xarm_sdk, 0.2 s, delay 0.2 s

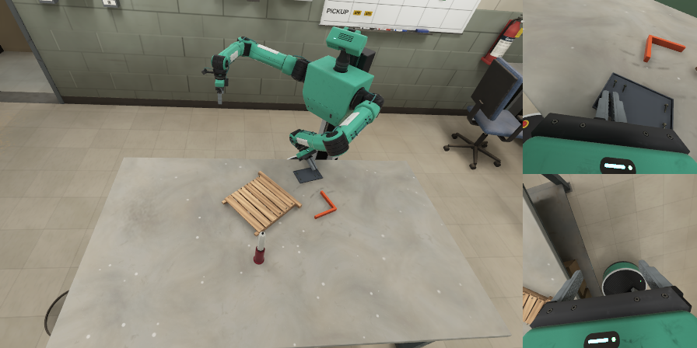R 558 -441 251, -1 0 -100, -69 -73 1, 106. L 372 185 21, 7 83 -56, 100 -9 0, 6. Base. Camera 1427 716 1127, -51 -46 -73, -72 69 8
right.set_servo_cartesian([558.0, -441.1, 251.1, 179.7, 0.2, -43.5])
right.set_gripper_position(819)
left.set_servo_cartesian([372.1, 184.9, 21.1, -179.9, -56.3, 84.8])
left.set_gripper_position(48)
base.move(0.0, 0.0, 0.0)

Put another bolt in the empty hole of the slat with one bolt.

right.set_servo_cartesian([558.1, -441.4, 252.1, 179.7, 0.1, -43.5])
left.set_servo_cartesian([371.4, 182.9, 60.4, -179.9, -56.2, 84.9])
left.set_gripper_position(0)
